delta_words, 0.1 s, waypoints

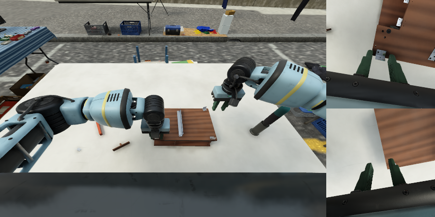R 269 441 353, 1 100 1, -100 1 1, 34. L -30 511 237, 0 100 0, 100 0 -1, 33. Base. Camera 613, 0 78 62, 100 0 0

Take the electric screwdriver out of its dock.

R right 2 up 1 tipaway 0 open 29 L up 2 ccw 1 B500500500
